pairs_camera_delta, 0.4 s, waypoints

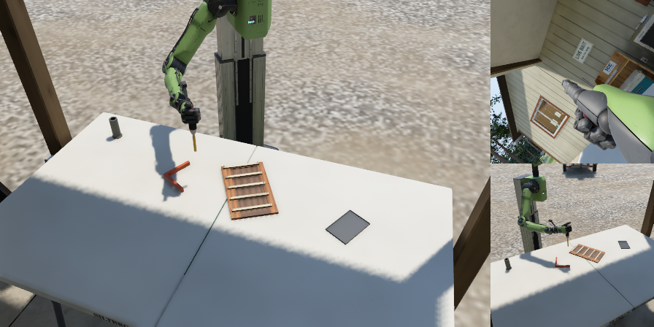R -148 -185 1527, 88 17 -44, -47 46 -75, 0, tips 66 95 80, 22 36 66, 5 32 60, -11 31 61. Base. Camera 1197, -1 -76 -65

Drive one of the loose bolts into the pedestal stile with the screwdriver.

position x=-3 y=+0 z=+0 rotation rx=+0.1 ry=-0.1 rz=+0.2 thumb thumb_x=-2 thumb_y=+1 thumb_z=+0 index index_x=+0 index_y=+3 index_z=-5 middle middle_x=+0 middle_y=+4 middle_z=-4 ring ring_x=+0 ring_y=+2 ring_z=-4 | base forward=-6 left=+0 turn_left=+3.6
